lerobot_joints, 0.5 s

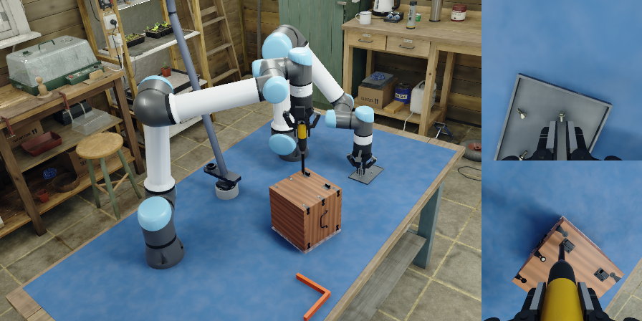R joints 44 8 75 83 90 106, 367 58 391, 0 0 -100, 89 47 0, 29. L joints -21 0 142 142 90 86, 422 418 38, -1 0 -100, -96 -30 1, 8. Camera 1166 -1089 1183, -59 60 -54, 75 65 -10
{"right_j1.pos": 43.7, "right_j2.pos": 8.4, "right_j3.pos": 74.6, "right_j4.pos": 83.2, "right_j5.pos": 90.1, "right_j6.pos": 106.0, "right_grip.pos": 34, "left_j1.pos": -21.3, "left_j2.pos": -0.3, "left_j3.pos": 142.4, "left_j4.pos": 142.0, "left_j5.pos": 90.1, "left_j6.pos": 85.9, "left_grip.pos": 9}

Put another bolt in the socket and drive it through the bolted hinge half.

{"right_j1.pos": 43.7, "right_j2.pos": 8.4, "right_j3.pos": 74.5, "right_j4.pos": 83.1, "right_j5.pos": 90.1, "right_j6.pos": 106.0, "right_grip.pos": 23, "left_j1.pos": -21.5, "left_j2.pos": 0.9, "left_j3.pos": 143.0, "left_j4.pos": 143.7, "left_j5.pos": 90.1, "left_j6.pos": 85.7, "left_grip.pos": 11}
